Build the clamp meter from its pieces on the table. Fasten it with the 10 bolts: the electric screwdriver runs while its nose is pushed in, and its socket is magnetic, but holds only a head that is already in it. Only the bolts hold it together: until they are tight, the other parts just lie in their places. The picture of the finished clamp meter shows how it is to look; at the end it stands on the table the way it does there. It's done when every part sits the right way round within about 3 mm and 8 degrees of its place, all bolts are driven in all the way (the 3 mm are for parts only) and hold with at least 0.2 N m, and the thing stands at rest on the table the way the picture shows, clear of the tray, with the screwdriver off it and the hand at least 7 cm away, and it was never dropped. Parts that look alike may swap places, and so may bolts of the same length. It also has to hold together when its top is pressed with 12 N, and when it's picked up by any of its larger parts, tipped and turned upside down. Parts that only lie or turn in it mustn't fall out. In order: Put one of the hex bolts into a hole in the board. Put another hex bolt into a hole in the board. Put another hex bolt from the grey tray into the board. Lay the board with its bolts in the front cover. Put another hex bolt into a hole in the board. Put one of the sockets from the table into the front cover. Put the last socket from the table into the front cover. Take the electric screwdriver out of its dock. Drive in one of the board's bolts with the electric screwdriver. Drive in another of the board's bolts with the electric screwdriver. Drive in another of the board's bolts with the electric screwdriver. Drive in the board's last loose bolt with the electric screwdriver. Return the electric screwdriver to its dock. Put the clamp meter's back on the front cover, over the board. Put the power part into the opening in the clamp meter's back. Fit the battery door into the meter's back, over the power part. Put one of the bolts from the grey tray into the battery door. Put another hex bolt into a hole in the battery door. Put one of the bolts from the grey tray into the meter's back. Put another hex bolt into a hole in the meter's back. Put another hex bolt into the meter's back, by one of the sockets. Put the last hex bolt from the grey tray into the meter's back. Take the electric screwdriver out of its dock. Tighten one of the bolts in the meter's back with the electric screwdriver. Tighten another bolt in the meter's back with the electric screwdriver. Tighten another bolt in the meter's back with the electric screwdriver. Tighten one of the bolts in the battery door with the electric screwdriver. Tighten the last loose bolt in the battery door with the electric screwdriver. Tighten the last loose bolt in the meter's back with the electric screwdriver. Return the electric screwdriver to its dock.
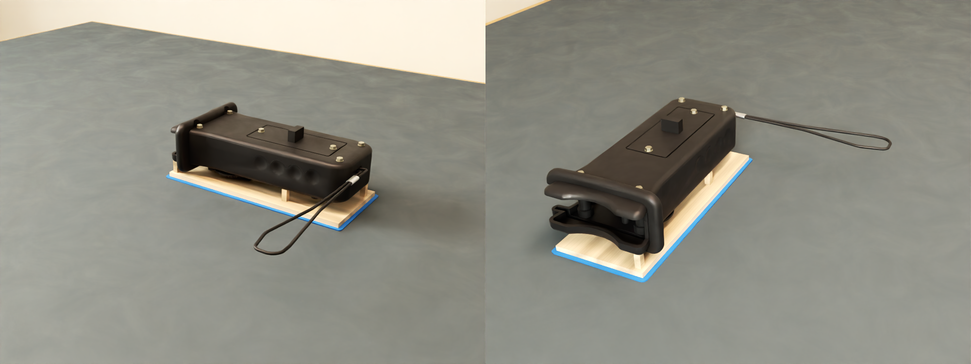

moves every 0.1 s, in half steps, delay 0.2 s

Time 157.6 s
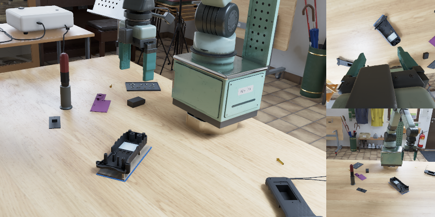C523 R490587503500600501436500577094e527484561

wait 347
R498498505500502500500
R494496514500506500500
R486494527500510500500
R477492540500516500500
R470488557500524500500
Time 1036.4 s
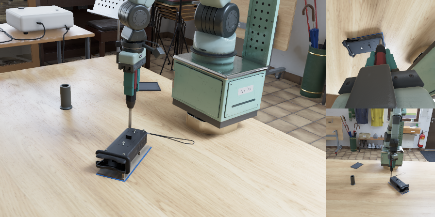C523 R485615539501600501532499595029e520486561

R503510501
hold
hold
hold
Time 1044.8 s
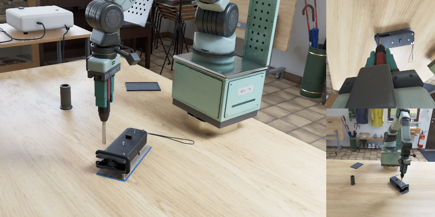C523 R470609502501600500532499595029e516498544

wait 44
R502502499
R506512495
R512520492
R509516496
hold
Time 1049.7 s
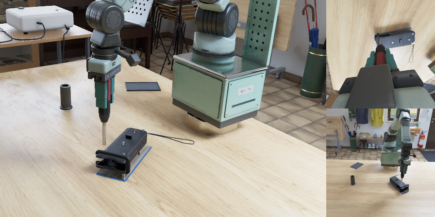C523 R471612501501600500532499595029e516499542

hold
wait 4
R500500500
R500502500
hold
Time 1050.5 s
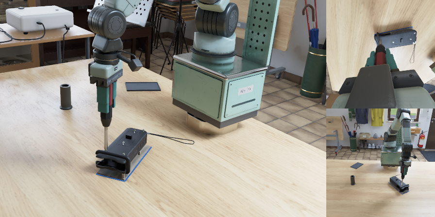C523 R471613501501600500532500595029e516500542

R499500503
hold
R497498504
R498498501
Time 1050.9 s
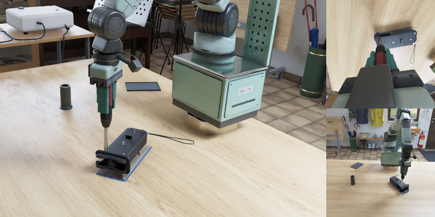C523 R471613501500600500532500595029e516500542

R499498498
hold
R501498502
R501498502
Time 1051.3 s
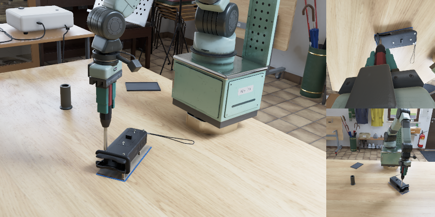C523 R471613501501600500532499595029e516500542

hold
hold
hold
hold
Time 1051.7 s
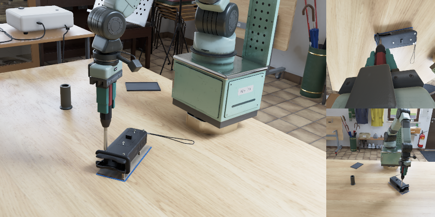C523 R471613501500600500532500595029e516500542

hold
hold
R500504500
R500510500
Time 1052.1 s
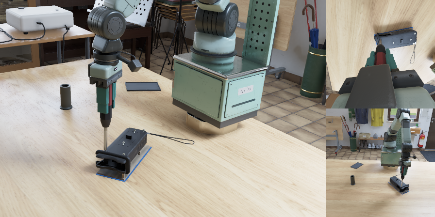C523 R471613501500600500532500595029e516500542

R500512500
R501512502
R501510502
hold
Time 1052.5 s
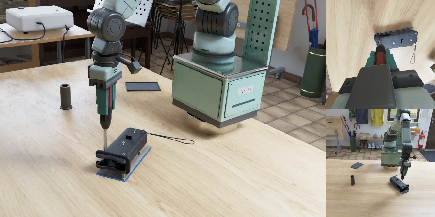C523 R471614501501600500532500595029e515500541

hold
R503510501
hold
R501510502
